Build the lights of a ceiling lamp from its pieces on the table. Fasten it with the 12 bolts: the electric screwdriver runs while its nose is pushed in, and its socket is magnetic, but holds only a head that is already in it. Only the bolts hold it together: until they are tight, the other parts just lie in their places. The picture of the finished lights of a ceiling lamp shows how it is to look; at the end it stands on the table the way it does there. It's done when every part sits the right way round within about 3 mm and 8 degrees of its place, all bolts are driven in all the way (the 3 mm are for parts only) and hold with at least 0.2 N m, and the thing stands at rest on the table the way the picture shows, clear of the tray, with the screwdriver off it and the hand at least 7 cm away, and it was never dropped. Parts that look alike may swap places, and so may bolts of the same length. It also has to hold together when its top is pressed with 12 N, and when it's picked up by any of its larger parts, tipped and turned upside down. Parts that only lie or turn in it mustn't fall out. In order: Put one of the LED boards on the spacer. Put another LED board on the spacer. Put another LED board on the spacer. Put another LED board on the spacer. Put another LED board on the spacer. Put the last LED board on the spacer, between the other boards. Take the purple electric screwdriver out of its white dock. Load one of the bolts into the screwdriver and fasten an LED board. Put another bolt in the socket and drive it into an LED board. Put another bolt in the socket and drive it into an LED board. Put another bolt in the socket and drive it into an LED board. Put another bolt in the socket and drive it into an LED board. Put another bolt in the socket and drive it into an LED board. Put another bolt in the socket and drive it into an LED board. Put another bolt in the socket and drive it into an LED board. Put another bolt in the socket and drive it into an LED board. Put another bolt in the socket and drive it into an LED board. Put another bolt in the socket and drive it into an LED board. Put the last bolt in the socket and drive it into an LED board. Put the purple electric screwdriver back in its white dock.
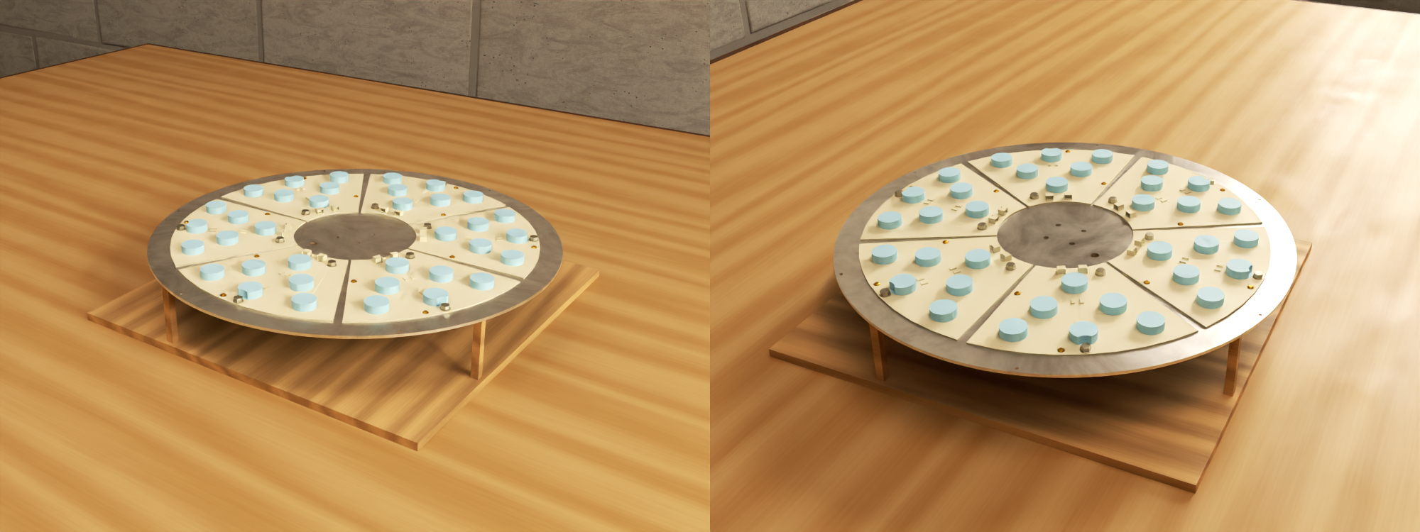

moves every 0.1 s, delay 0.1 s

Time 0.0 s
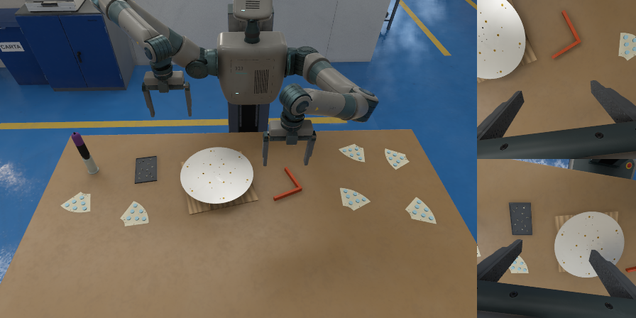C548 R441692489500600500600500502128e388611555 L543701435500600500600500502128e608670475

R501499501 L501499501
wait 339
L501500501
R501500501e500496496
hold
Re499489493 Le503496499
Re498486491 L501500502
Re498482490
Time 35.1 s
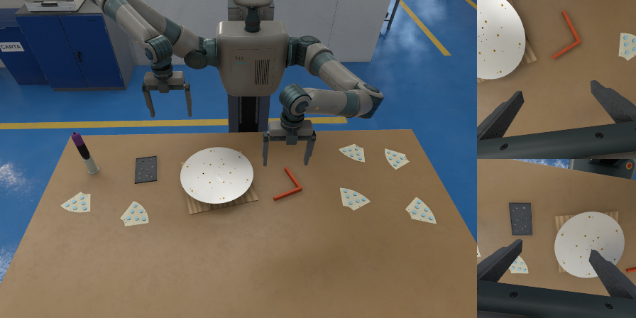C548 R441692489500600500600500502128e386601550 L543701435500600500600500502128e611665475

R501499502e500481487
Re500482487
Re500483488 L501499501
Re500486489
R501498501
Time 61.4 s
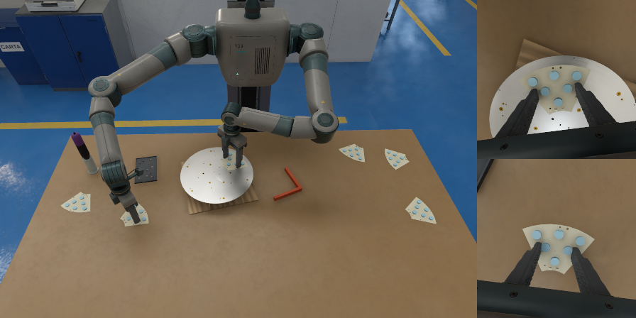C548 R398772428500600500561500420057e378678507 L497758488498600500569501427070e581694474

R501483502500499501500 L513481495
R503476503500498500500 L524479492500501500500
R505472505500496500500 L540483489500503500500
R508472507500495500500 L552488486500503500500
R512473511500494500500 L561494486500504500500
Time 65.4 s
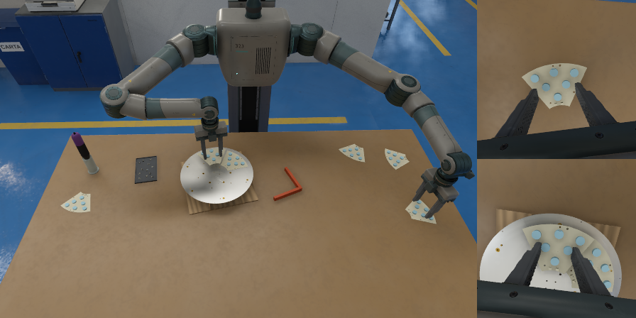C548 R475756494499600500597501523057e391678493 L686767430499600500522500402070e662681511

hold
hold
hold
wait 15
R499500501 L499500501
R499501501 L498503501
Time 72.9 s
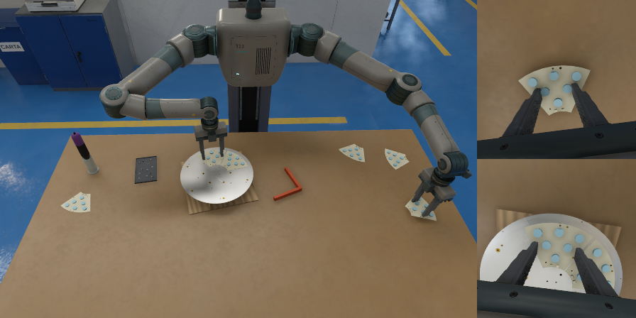C548 R475755494499600500597501523070e391678493 L682764431500600500522500402057e663680512

R478485494500503500500 L439482514500504501500
R473488489500504500500 L432489514500504501500
R468490485500505500500 L431494515501505501500e503497504
R465493484500505500500 L431495515501505501500
R462494485500505500500e472490530 L433494515501505501500
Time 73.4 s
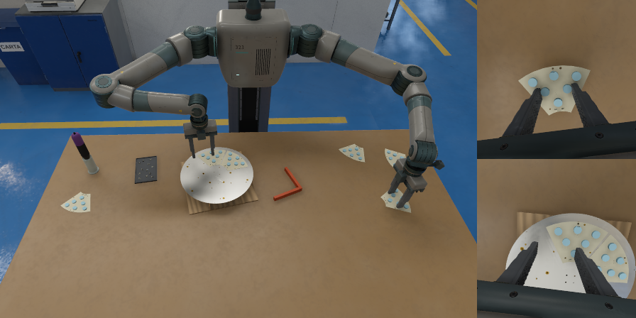C548 R464750490499600500598501518070e382672501 L655758437501600499516499401057e669676520

R460495486500506500500 L432493514500505501500
R460496487500507500500 L431493511500506501500
R461497486499507500500 L431494509500506501500
R462497485499507501500 L432494508501506501500
R462497484499507501500 L432494511501506501500e483501476
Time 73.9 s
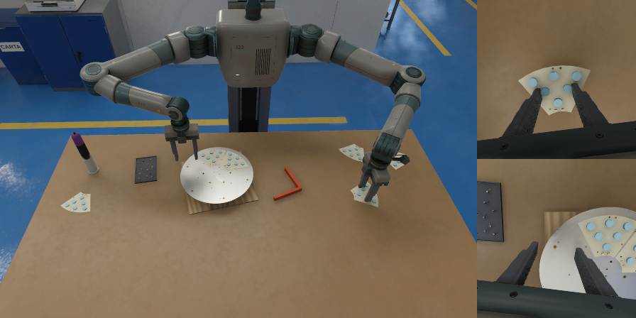C548 R447748483500600500600500508070e370669515 L626756442500600499507499400057e668675517

R462497484500508501500 L432493513501506501500
R461498484500508500500 L433492514500506501500
R461498484500508500500 L434492514500507501500
R461499484499508500500e490495519 L435493513500507500500
R462498484499508501500 L435494512500507500500
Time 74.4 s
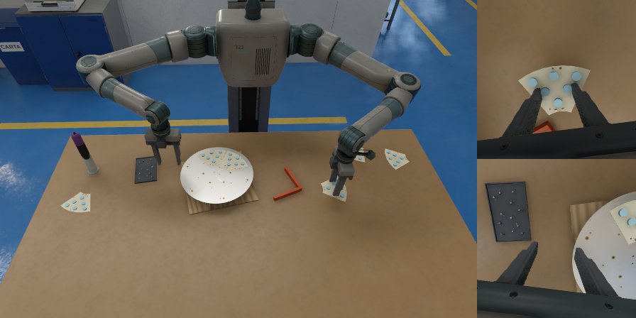C548 R430747476500600501600500496070e363667526 L596753448500600500498500400057e660676507

R461498484499508501500 L436494511500506500500e467502468
R461497485500508500500 L436493511500506501500
R462498486500508500500 L435492512500506501500
R463498486500508500500 L434492514500506501500
R464498485499508501500 L436492513500506500500
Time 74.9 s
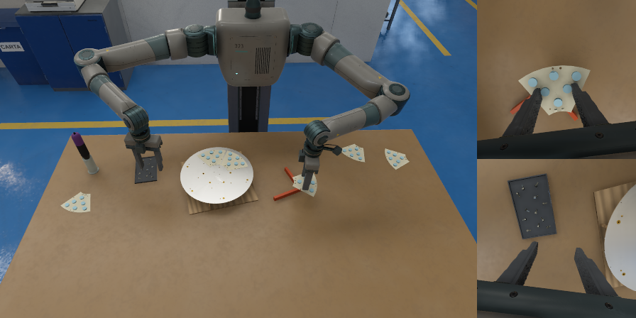C548 R412747469500600501599500484070e360665534 L567750453500600500488500401057e645677493

R463497484499508501500 L437493512500506500500e453500469
R463498483499507501500 L437495510500506501500
R462498483500507501500 L437496510500505501500
R463498483500506500500 L436495511500505501500
R463498483500506500500 L435495512500505500500
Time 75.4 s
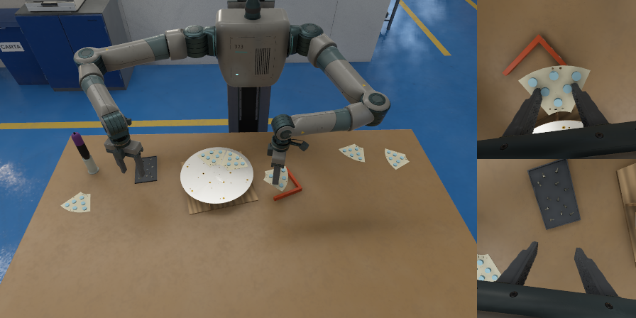C548 R395746462500600501596501473070e359665537 L539748458500600500479500402057e624678480

R462497484499506501500 L435495512500505500500
R462497485499506501500 L437497512500504501500
R461497486499505501500 L440503512500503501500e443503488
R464497487500504501500 L449510511499503501500
R468497488500504501500 L462519509
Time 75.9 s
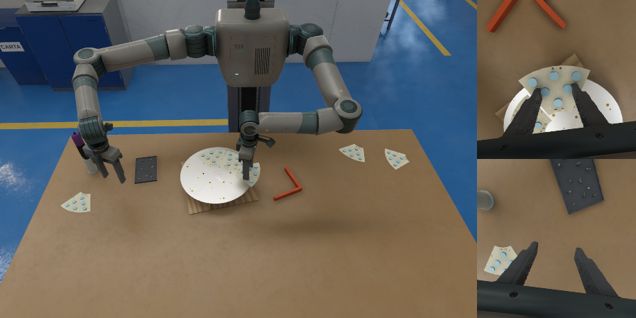C548 R378746455500600500594500465070e359665537 L511748463500600501473500404057e598679472

R474497490 L477522506
R480497492 L490520504
R487497495 L497513503
R493498499
hold
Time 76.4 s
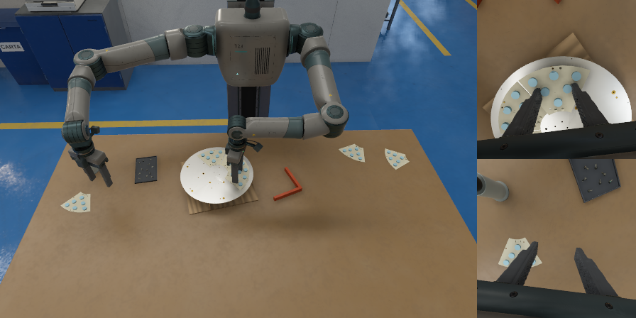C548 R368745451500600501593501462070e360665535 L502756465499600500472499404057e587684472

L501500501
hold
hold
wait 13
L501501502
L501503502
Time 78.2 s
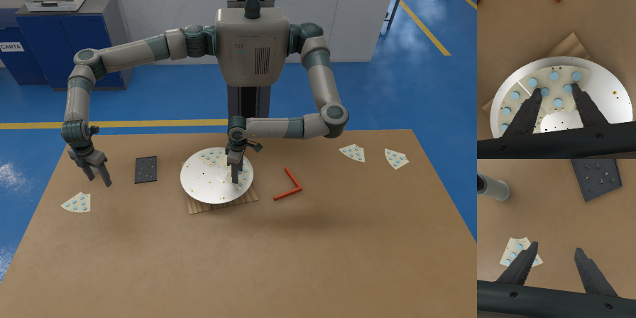C548 R367745451499600501593501462070e360665535 L502756465499600500472499404057e588685472

L501504502
L501503501
L501502502
L501502502
L500502502
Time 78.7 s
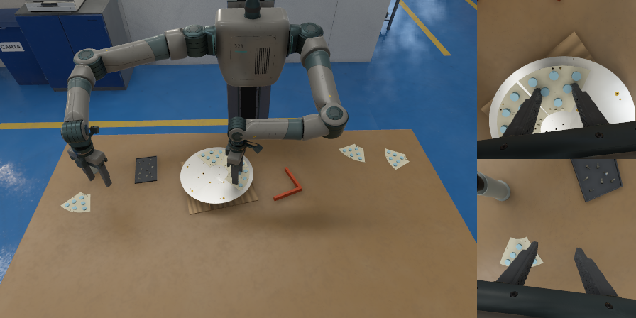C548 R367745451499600501593501462070e360665535 L502758466499600500472499404057e588686472

L500502501
L500503501
hold
L500503501500500500500
hold
hold
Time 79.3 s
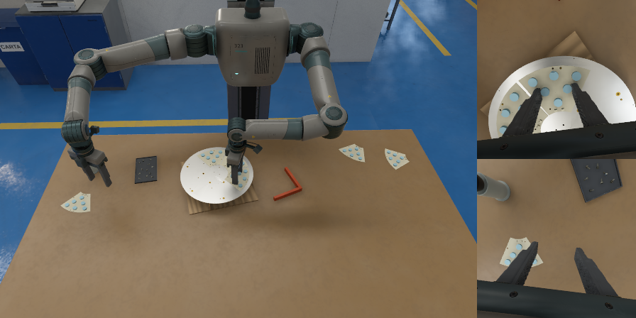C548 R367745451499600501593501462070e360665535 L502758466500600500472500404057e587686472

hold
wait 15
L501503501500500501514
L501503501500500501513
hold
hold
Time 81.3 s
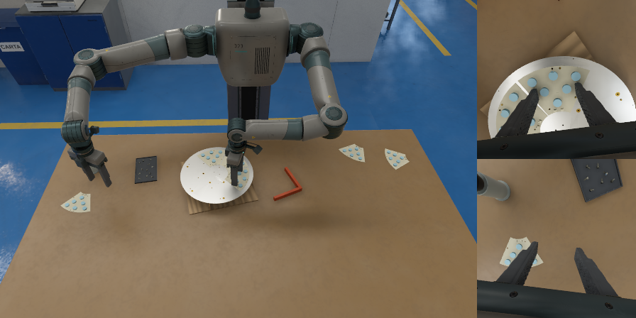C548 R367745451499600501593501462070e360665535 L502759466499600500472500404070e587686472

L501501502
L501494503
L504486503500499500500
L512478503500497500500
R501498501 L524476504500495500500
L539480505500492500500
L552485506500489500500
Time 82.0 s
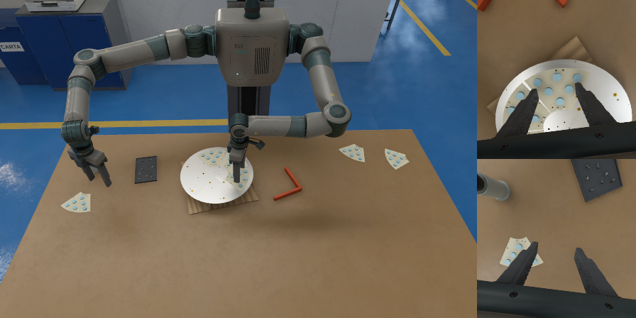C548 R367745451499600501593501462070e360665535 L506753467499600500475500403070e591683472

L561490507500486500500
L565493507500484500500e561495517
L565495506501483500500
L565497504501482500500
L565498504501481499500
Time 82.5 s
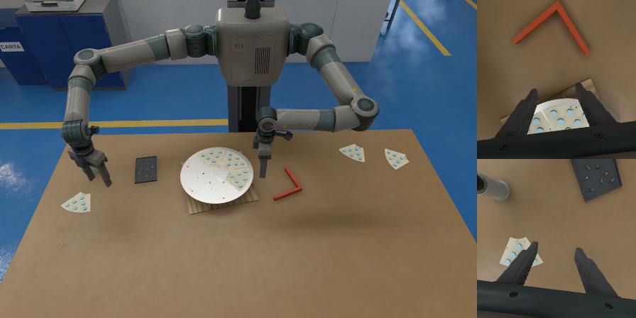C548 R367745451499600501593501462070e360665535 L531748468499600499495499400070e616681478

L565499505501481499500
L565498505501480499500
L565498506500480500500
L566498505500480500500e552492540
L567498505500480499500
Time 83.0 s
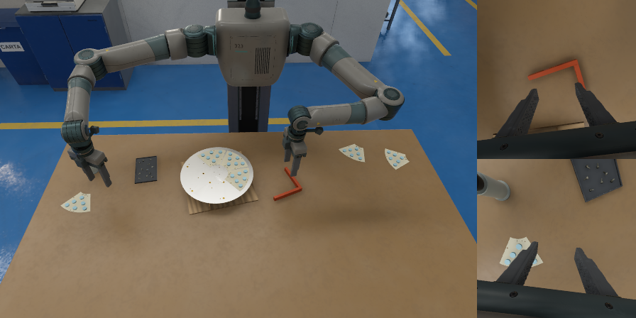C548 R367745451499600501593501462070e360665535 L560748469499600500525500403070e642680492

L567498504501481499500
L567498503500482499500
L566498503500483500500
L565498505500485500500
L563497505500487500500
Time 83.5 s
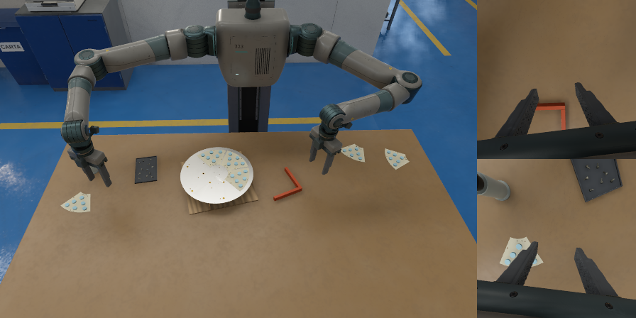C548 R367745451499600501593501462070e360666535 L589747470499600500552500414070e664676512

L560497505500489499500
L550496504500492499500e519490534
L538497502500495499500
L522497501
L510499501
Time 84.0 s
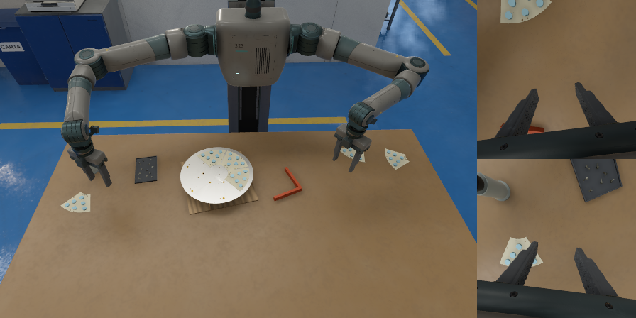C548 R367745451499600501593501462070e360665535 L613746471499600500564500424070e675672530

hold
L501499501500500500500
hold
hold
hold
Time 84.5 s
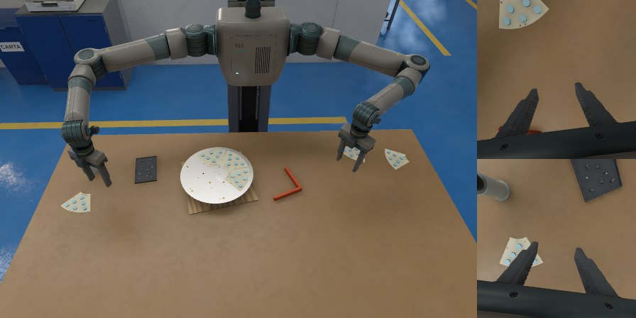C548 R367745451499600501593501462070e360665535 L616746472500600500565500424070e676672531

hold
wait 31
B497497503
B490488511
B481476523
B472465532
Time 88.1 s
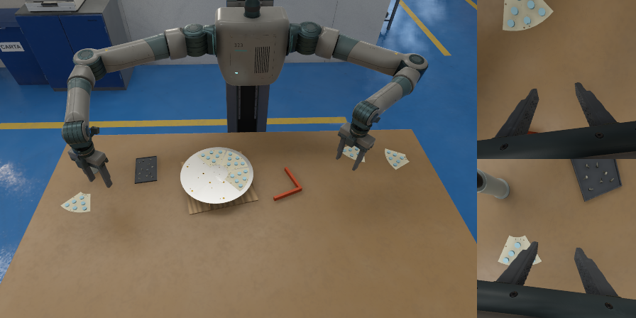C548 R368745450499600501593502464070e358665534 L616746476499600501567501425070e675672535

B467459537
B467458538
B471463534
B478472527
B487484516
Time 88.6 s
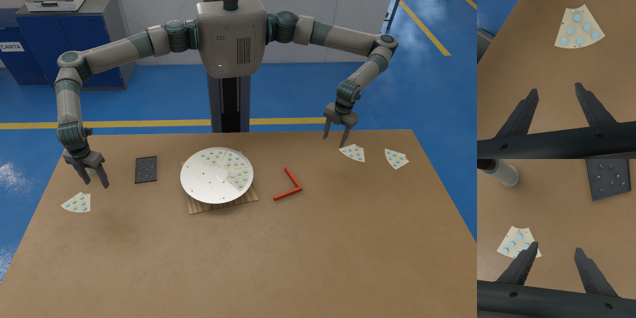C548 R365745447499600500597501477070e346665529 L607745506500600500576500435070e660672571

hold
hold
hold
hold
hold
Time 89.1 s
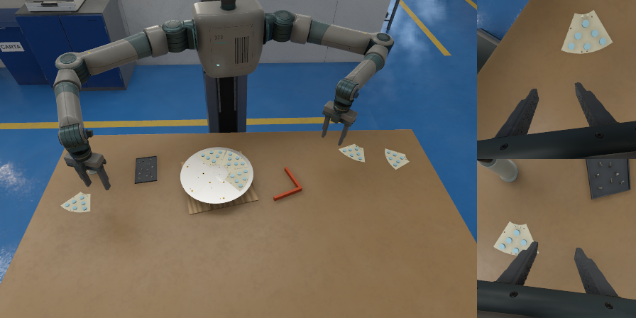C548 R367745446499600501598501479070e344665527 L608746509500600500577500436070e656672578

hold
hold
hold
hold
hold
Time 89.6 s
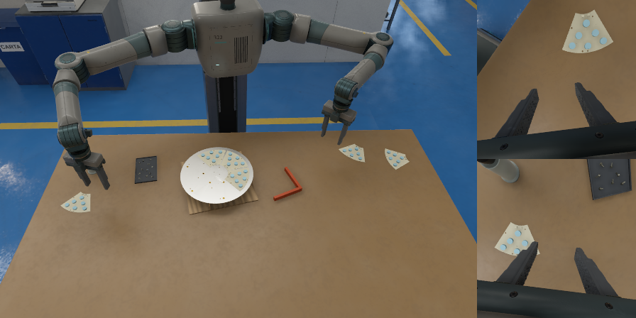C548 R366745446499600500598501479070e344665527 L607746509500600500577500436070e656672578

hold
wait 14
R498500501 L501496501
R493503501 L501489501
R485507501 L506484502
R476511501 L513486504
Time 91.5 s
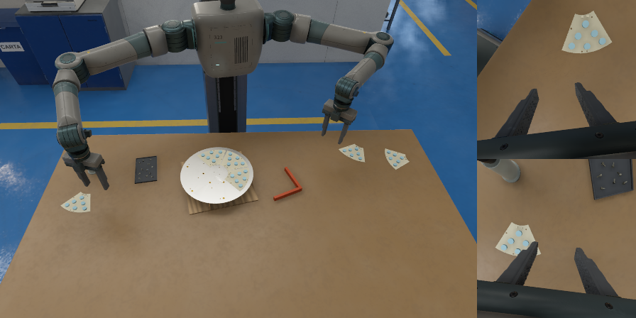C548 R364746446499600500598501479070e344665528 L607744509500600500577500436070e656671578

R468517500 L524496507
R462522500 L535511509
R460526499 L545523511
R461527499499500500500 L550532511
R465527500 L550537510
